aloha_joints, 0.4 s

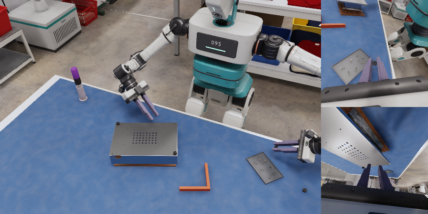R joints 33 40 -16 100 -92 86 -47, 502 -159 153, 18 74 -65, -97 23 -1, 27. L joints 83 78 -106 73 -38 88 -90, 366 401 85, -15 -74 -65, -92 -13 36, 16. Torso joints 316. Base. Camera 1268 360 1111, -61 -38 -70, -49 87 -5
[1.450, 1.370, -1.850, 1.267, -0.660, 1.538, -1.571, 0.13, 0.575, 0.694, -0.283, 1.747, -1.610, 1.494, -0.817, 0.21, 0.316, 0.000, 0.000, 0.000]

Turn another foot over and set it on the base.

[1.396, 1.331, -1.843, 1.425, -0.461, 1.360, -1.273, 0.09, 0.555, 0.599, -0.351, 1.862, -1.653, 1.464, -0.765, 0.21, 0.320, 0.000, 0.000, 0.000]
